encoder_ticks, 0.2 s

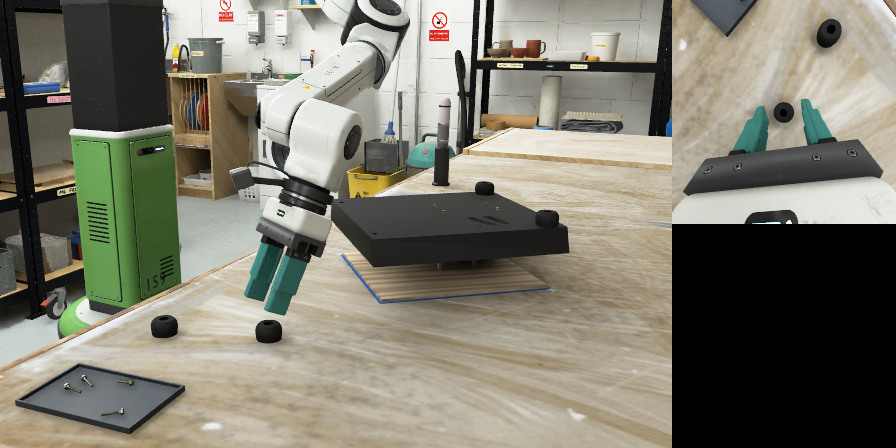R joints 16 55 97 70 107 51 33, 639 -510 56, -21 -36 -91, -87 50 1, 47. Torso joints 567. Base. Camera 1105 -1212 375, -45 86 -26, 89 46 0
2235,2675,3157,2839,3267,2628,2429,47,567,0,0,2048

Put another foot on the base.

2237,2674,3156,2834,3266,2625,2432,47,567,0,0,2048
